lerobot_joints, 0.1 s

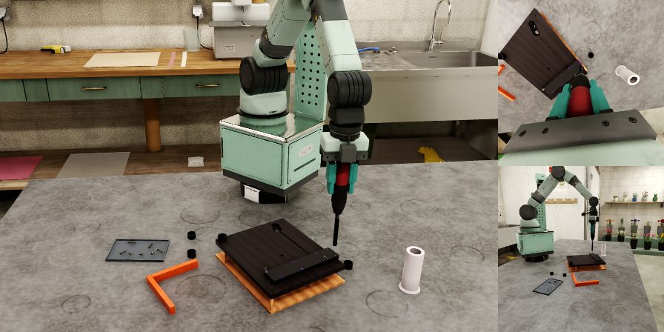R joints -65 35 -9 100 7 46 10, 263 390 236, -1 -1 -100, -67 74 0, 34. Camera 1141 840 712, -71 -58 -40, -63 78 0
{"j1.pos": -64.6, "j2.pos": 35.1, "j3.pos": -9.0, "j4.pos": 99.6, "j5.pos": 7.1, "j6.pos": 46.0, "j7.pos": 9.8, "grip.pos": 36}

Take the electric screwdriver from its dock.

{"j1.pos": -65.5, "j2.pos": 36.2, "j3.pos": -8.5, "j4.pos": 101.3, "j5.pos": 7.4, "j6.pos": 43.2, "j7.pos": 10.8, "grip.pos": 25}
